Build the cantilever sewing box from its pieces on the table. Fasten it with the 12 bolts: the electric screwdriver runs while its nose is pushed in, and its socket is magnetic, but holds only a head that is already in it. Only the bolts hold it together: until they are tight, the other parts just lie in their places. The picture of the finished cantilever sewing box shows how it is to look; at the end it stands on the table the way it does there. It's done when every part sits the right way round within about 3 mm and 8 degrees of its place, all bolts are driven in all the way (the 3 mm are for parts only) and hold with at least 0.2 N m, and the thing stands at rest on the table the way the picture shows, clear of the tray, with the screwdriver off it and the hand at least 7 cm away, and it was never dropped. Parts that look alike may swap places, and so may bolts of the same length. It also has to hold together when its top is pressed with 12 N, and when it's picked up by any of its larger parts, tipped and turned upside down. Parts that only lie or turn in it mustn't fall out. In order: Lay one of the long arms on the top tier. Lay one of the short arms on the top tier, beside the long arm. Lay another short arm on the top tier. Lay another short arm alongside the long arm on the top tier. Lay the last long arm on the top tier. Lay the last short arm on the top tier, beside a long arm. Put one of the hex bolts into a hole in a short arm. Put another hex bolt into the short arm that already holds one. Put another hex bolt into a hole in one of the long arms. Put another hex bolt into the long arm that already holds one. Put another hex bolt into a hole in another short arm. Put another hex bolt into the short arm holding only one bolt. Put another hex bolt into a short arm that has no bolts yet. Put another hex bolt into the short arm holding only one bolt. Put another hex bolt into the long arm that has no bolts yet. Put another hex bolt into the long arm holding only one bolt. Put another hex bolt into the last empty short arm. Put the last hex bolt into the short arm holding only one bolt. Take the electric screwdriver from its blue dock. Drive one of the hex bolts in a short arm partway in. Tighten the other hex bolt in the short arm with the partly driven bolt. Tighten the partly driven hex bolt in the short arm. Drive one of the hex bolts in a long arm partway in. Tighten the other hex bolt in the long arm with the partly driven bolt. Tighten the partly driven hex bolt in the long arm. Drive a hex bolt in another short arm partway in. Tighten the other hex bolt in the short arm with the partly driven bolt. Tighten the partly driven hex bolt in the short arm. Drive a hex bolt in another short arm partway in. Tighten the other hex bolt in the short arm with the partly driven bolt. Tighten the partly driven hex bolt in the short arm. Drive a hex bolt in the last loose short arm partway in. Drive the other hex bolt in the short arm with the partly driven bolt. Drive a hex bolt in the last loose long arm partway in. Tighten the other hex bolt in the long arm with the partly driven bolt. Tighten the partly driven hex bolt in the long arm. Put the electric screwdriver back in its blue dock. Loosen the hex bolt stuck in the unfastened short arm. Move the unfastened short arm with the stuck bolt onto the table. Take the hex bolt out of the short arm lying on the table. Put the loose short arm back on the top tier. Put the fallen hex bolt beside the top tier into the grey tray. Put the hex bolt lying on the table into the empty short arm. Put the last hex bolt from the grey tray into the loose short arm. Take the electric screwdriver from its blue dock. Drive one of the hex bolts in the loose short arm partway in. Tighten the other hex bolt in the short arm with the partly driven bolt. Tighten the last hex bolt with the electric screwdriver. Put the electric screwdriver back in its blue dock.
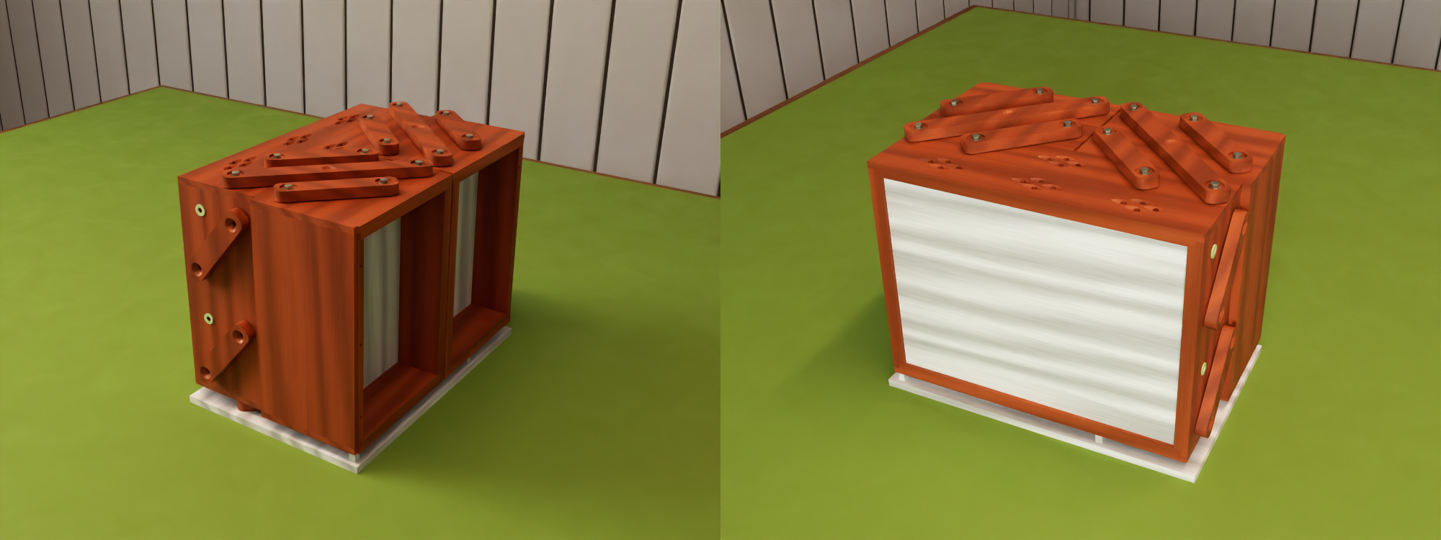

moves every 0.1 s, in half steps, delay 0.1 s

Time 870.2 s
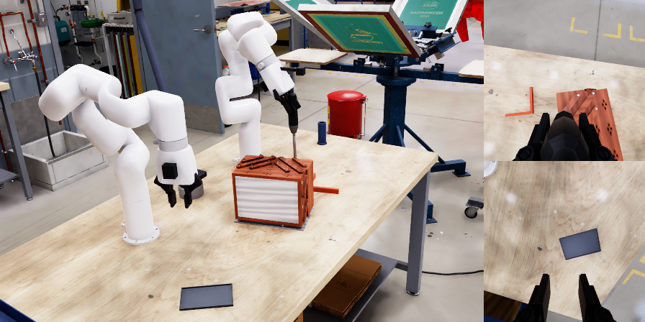C523 R447658557501600500598500478034e363594624 L532630664546586477454501411035e485589783

hold
hold
hold
hold
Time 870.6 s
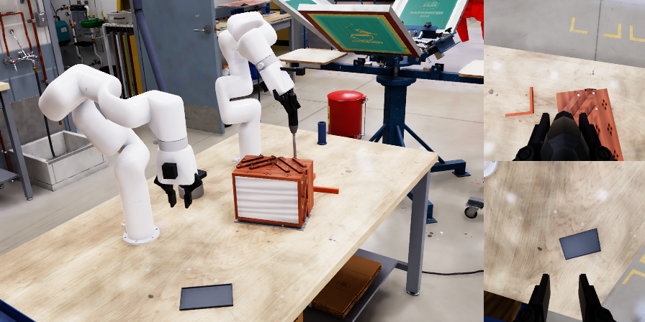C523 R447658557501600500598500478034e363594624 L532630664547586477454501411035e484589783

L498502500
hold
hold
hold
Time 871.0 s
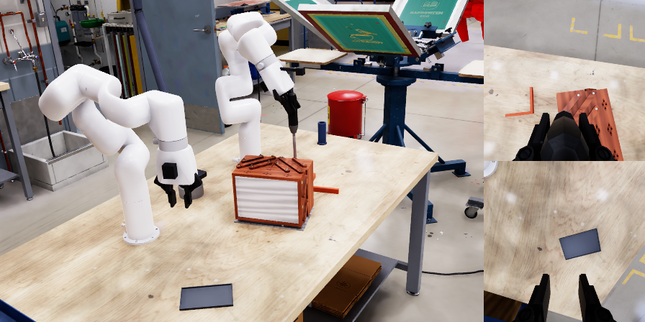C523 R447658557501600500598500478034e363594624 L532630664547585477454501411035e484589783

hold
hold
hold
hold
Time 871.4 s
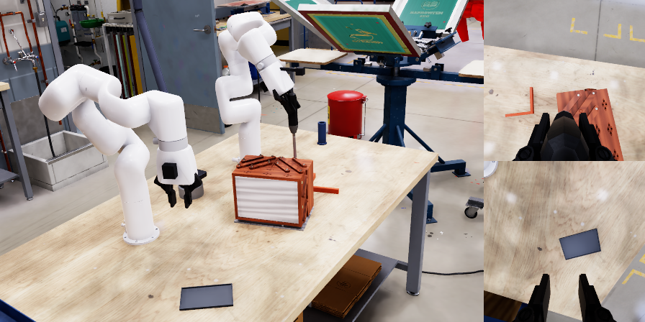C523 R447658557501600500598500478034e363594624 L532630664547585477454501411035e484589783

hold
hold
hold
hold
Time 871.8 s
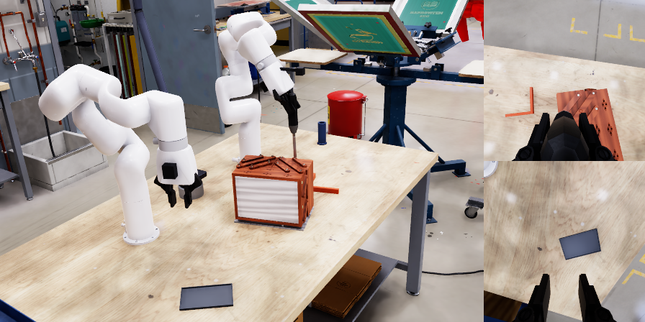C523 R447658557501600500598500478034e363594624 L532630664547585477454501411035e484589783

L500500500
hold
hold
hold
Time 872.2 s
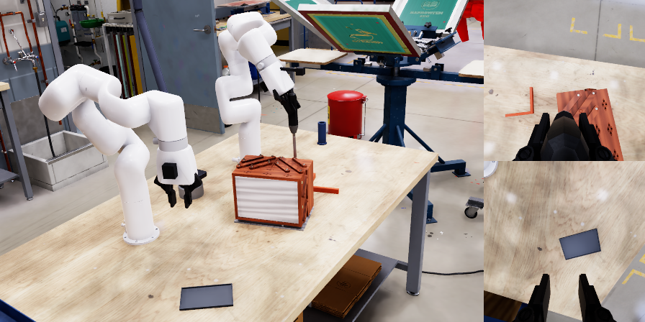C523 R447658557501600500598500478034e363594624 L532630664547585477454501411035e484589783

L498500498
hold
hold
hold
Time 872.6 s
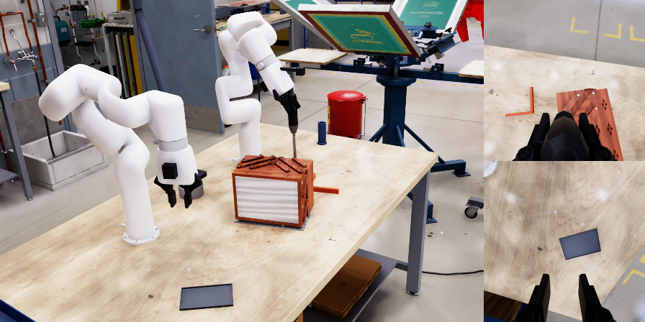C523 R447658557501600500598500478034e363594624 L532630664547586477455501411035e485589783

hold
hold
hold
hold
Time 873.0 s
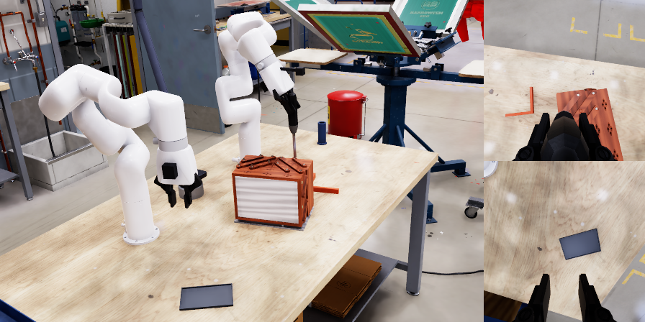C523 R447658557501600500598500478034e363594624 L532630664547586477454501411035e485589783

L498502498
L496502498
hold
L496500500
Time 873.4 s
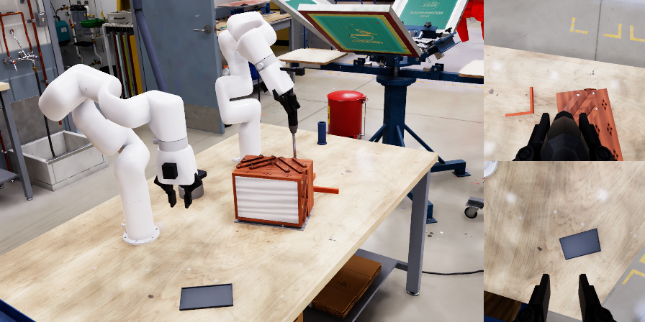C523 R447658557501600500598500478034e363594624 L532630664547585477455501411035e485589783

L498502502
L500502502
L504502502
L504502502
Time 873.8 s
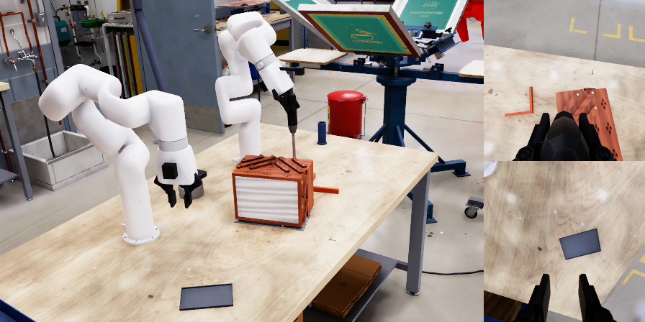C523 R447658557501600500598500478034e363594624 L532630664546586477454501411035e484589783

hold
hold
L498500498
hold
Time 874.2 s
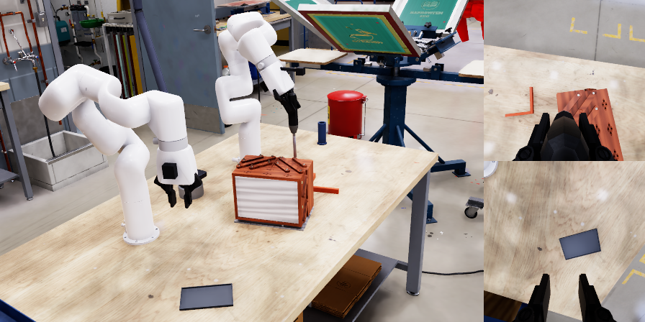C523 R447658557501600500598500478034e363594624 L532630665547586477455501411035e484589783

L496500498
hold
hold
hold
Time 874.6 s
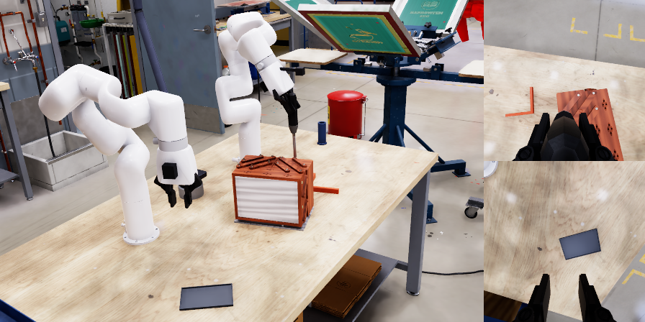C523 R447658557501600500598500478034e363594624 L532630664547585477455501411035e484589783

hold
hold
hold
L500502500
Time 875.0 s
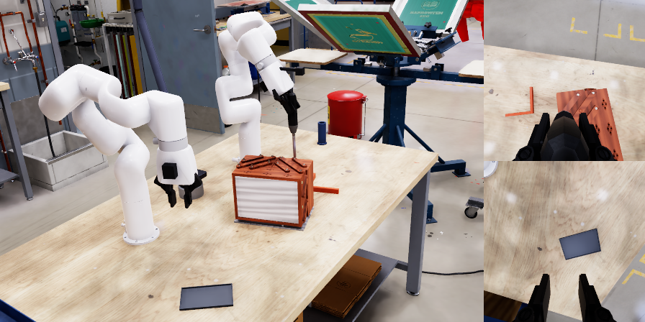C523 R447658557501600500598500478034e363594624 L532630664547585477454501411035e484589783

hold
hold
L500500500
L504494500
